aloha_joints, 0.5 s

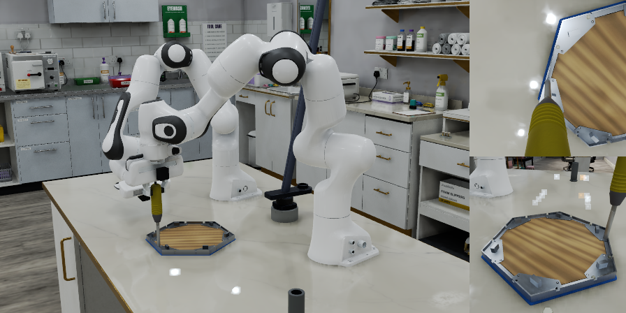R joints -29 26 24 141 64 71 18, 429 -213 105, -21 94 -26, 98 21 0, 2. L joints -25 21 61 126 -25 46 -22, 511 47 200, 1 -1 -100, -96 -26 -1, 34. Camera 1062 1658 707, -45 -86 -23, -89 46 -2
[-0.441, 0.359, 1.068, 2.200, -0.433, 0.799, -0.391, 0.42, -0.511, 0.455, 0.417, 2.465, 1.111, 1.245, 0.314, 0.02]

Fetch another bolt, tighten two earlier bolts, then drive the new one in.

[-0.443, 0.360, 1.069, 2.201, -0.430, 0.797, -0.394, 0.34, -0.511, 0.455, 0.417, 2.465, 1.111, 1.245, 0.314, 0.00]
